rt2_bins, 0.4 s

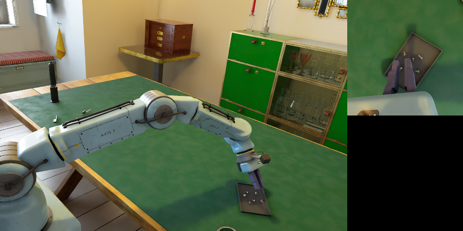R 688 -380 58, -10 -64 -76, -99 16 0, 12. Base. Camera -88 -647 640, 69 60 -42, 68 -73 8

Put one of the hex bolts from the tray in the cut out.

0 128 129 111 78 137 125 214 128 128 128
